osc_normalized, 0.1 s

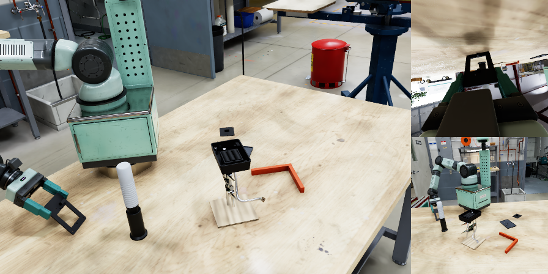R 295 -153 73, 28 80 -53, -94 33 0, 71. Camera 1174 269 727, -87 2 -49, 7 99 -9

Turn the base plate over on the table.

[-0.009, -0.028, -0.017, -0.099, 0.040, 0.004, -0.35]
